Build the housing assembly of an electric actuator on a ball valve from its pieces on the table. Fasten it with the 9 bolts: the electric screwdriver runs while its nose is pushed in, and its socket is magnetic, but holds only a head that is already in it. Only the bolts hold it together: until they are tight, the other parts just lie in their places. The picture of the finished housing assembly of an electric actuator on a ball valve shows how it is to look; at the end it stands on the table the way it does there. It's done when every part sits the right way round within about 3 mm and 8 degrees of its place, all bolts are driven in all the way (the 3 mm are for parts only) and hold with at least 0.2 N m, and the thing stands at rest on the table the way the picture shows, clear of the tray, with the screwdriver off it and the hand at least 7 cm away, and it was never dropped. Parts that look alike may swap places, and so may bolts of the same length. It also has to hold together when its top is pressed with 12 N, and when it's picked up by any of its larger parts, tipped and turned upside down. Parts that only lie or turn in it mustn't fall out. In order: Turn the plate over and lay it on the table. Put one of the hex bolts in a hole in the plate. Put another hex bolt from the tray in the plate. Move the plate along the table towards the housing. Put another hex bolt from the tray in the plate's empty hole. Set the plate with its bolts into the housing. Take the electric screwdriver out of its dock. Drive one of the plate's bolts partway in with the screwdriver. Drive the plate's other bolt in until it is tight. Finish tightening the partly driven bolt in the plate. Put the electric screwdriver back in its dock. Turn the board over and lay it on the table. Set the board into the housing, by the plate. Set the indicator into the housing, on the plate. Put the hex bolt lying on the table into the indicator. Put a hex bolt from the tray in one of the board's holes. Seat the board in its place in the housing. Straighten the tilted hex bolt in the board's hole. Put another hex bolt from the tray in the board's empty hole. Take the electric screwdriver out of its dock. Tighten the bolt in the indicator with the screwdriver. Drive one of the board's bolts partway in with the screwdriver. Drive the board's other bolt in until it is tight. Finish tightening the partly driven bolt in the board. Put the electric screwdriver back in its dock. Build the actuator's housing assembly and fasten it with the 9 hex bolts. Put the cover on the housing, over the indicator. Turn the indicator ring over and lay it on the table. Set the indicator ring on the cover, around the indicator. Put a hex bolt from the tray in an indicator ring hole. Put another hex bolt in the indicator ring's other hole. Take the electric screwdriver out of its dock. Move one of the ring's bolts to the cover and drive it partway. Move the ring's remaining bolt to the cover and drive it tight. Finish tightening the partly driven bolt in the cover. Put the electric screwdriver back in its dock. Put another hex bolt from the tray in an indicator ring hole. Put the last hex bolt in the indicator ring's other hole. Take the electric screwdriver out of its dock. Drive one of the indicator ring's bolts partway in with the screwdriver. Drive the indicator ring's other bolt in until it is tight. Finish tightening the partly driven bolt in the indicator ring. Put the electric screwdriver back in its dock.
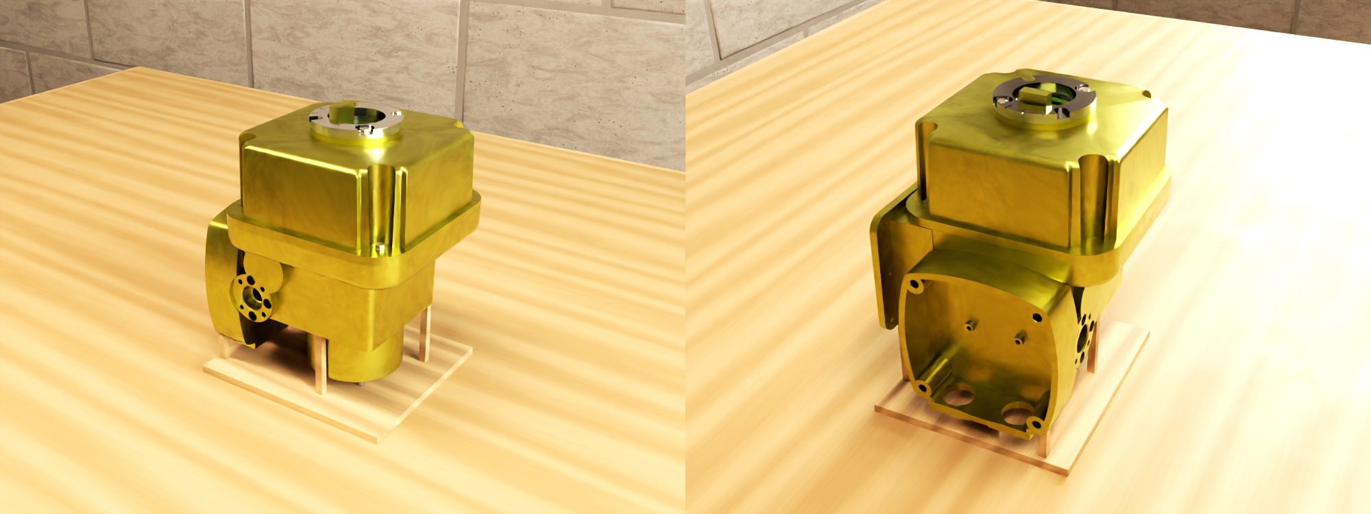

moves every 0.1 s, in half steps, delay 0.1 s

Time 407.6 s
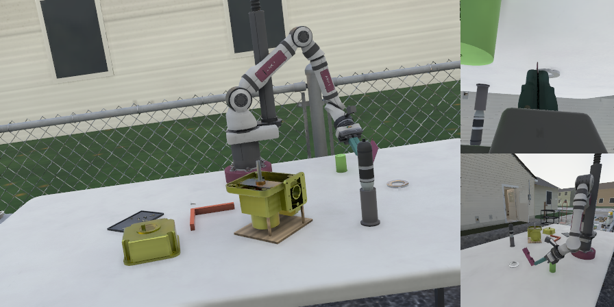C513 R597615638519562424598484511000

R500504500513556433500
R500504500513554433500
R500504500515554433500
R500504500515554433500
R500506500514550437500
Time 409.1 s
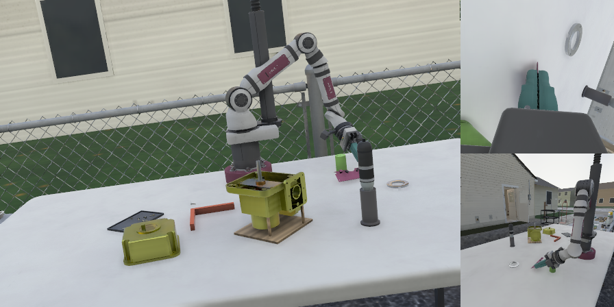C513 R598621638519559422515420442000

hold
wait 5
R500500500500500498514
R500500500500500498509
hold
hold
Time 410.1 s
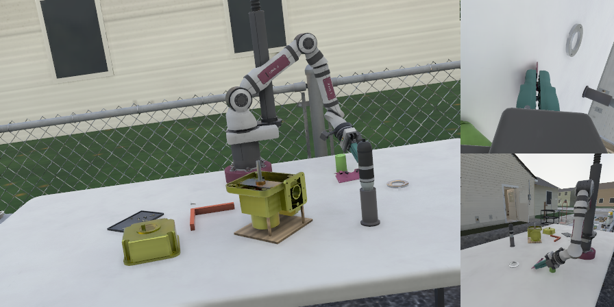C513 R598621638519559422514419442014

hold
hold
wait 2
R500502500
R500506500
R500510502502500501500
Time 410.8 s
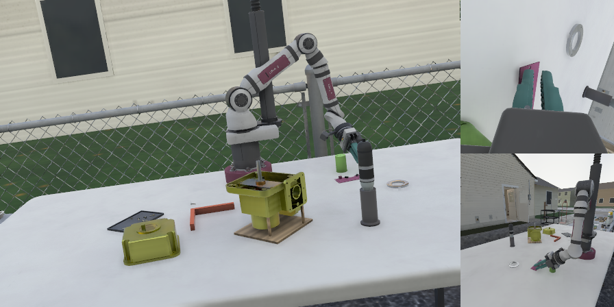C513 R598621638519559422514419443009

R500512502507500502500
R499512502513500503500
R498510500522500505500
R500506498530500507500
R500506498535500510500
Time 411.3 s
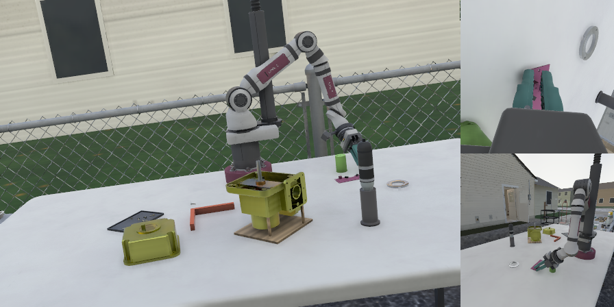C513 R597624639517570430517428433008

R498506499537500510500
R498506500535500508500
R498506500535502508500
R498506500535502510500
R498504500535500510500
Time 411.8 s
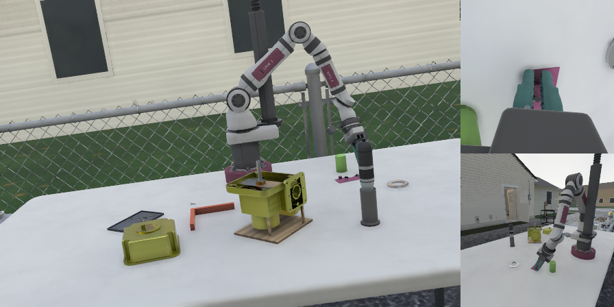C513 R597625639508592461522461411008

R499502504530500507500
R500498508526500506500
R500488508517500504500
R500478508511500502500
R497480505
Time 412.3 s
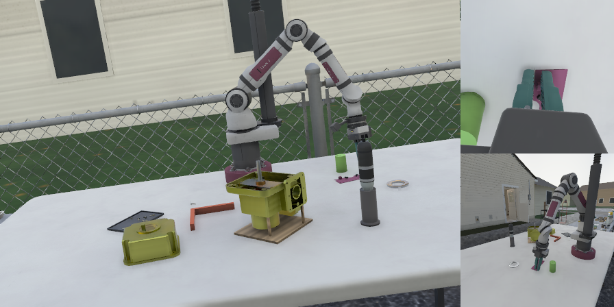C513 R597623641503598482523482404009

R499484502
hold
R500498500
hold
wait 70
R495496497502500501500
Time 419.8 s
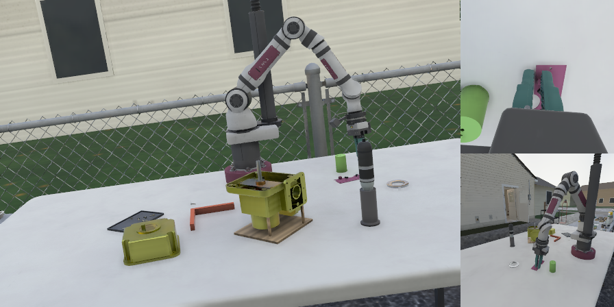C513 R596621641503598482523482404009

R486492495504500501509
R471490490507500502500
R455490484511500504500
R442492481515500505500
R433496477518500506500
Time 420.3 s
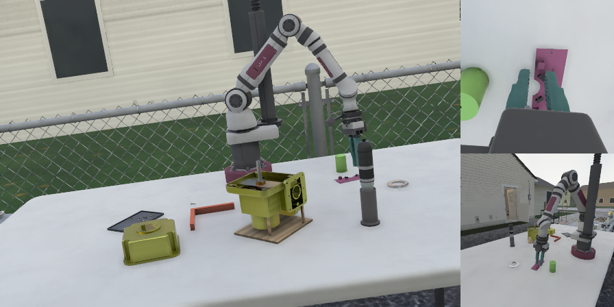C513 R589619639502599490524490403018

R437500478516500506500
R450504481514500505500
R466506488509500502500
R482508494504500501500
R491506498
